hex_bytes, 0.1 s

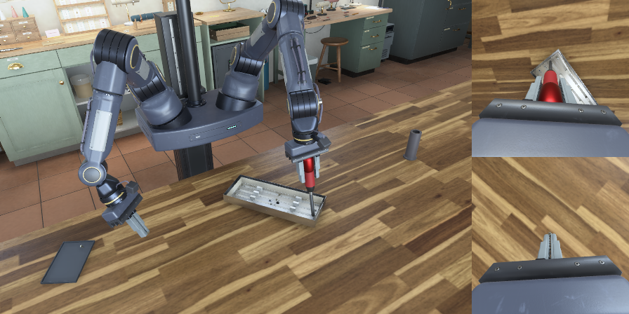R -303 686 718, 44 89 -12, -28 1 -96, 2. L 180 586 816, 12 99 -3, -94 11 -32, 35. Base. Camera 742, -3 53 85, 100 6 0

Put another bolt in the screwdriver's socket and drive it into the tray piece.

9147B289B86D8BB759FFF7AD84A8048998A37FAC5B800800800
